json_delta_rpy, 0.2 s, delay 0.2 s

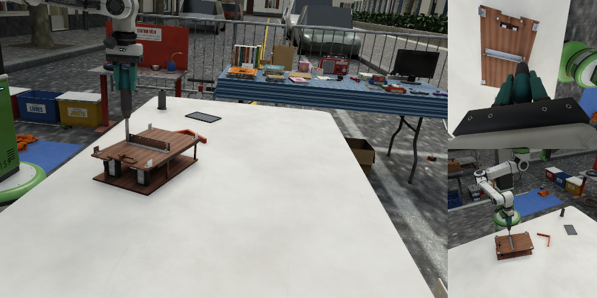R 642 -288 1023, 0 0 -100, -99 -12 0, 32. Base. Camera 1051 -1332 1266, -9 93 -36, 99 13 7

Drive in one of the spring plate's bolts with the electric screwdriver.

{"arm": {"grip": 0.00}}
